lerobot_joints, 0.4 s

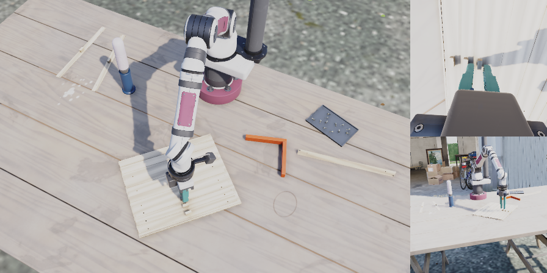R joints -14 49 88 -13 51 44, 447 110 40, 0 0 -100, -68 -73 0, 16. Camera 862 392 1091, -49 -25 -83, -46 89 0
{"j1.pos": -13.8, "j2.pos": 48.7, "j3.pos": 87.7, "j4.pos": -13.4, "j5.pos": 50.7, "j6.pos": 43.5, "grip.pos": 20}

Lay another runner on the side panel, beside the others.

{"j1.pos": -22.3, "j2.pos": 44.3, "j3.pos": 89.4, "j4.pos": -14.6, "j5.pos": 53.9, "j6.pos": 56.0, "grip.pos": 20}
